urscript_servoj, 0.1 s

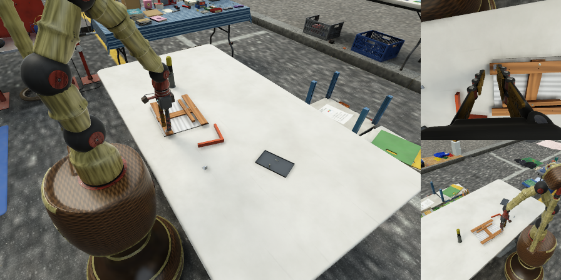R joints -25 -6 36 119 1 31 30, 369 160 78, 0 1 -100, 10 100 1, 31. Torso joints 121. Base. Camera 79 -734 814, 38 63 -68, 86 -52 -1
servoj([-0.4343, -0.1097, 0.6236, 2.0844, 0.0127, 0.5397, 0.5201])
rq_move(196)
set_torso([0.121])
set_base([0.000, 0.000, 0.0000])

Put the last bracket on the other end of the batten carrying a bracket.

servoj([-0.3367, -0.1263, 0.6275, 2.1052, 0.0124, 0.5337, 0.3878])
rq_move(197)
set_base([0.000, 0.000, 0.0002])
